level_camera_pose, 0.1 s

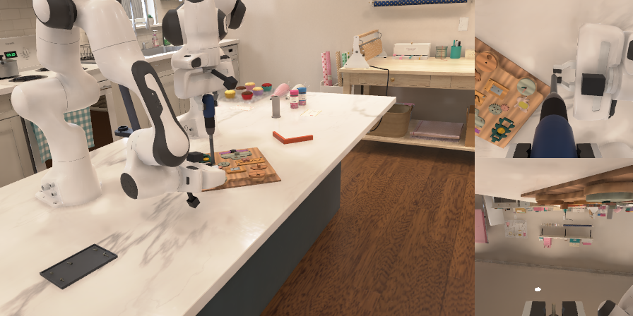R -106 455 1156, 67 15 73, -74 0 67, 13. L -98 268 1164, 1 100 -1, -67 0 -74, 35. Camera 567, -2 35 94, 100 6 0
R474614539567515573426500567013 L476567541501600499433500426035

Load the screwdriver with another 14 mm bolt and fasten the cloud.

R473614538567515573426500567013 L476566541501600499433500426025
